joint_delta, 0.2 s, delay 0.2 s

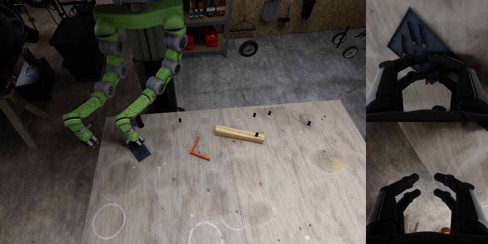R joints 20 13 62 35 123 143 44, 560 -372 136, 0 0 -100, 50 87 -1, 28, tips 18 -22 147, 18 22 147, -18 22 147, -18 -22 147. L joints -39 23 43 26 26 -111 150, 537 -110 26, 13 13 -98, -25 -96 -16, 0, tips 18 6 130, 18 -6 130, -18 -7 131, -18 8 130. Torso joints 662. Base. Camera 1278 241 1286, -59 -3 -81, 4 100 -7

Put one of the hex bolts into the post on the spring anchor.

R500500501500500500500500t500500500i500500500m500500500r500500500 L500490578500555397543500t500498499i500504498m500504497r500496497 B500500500
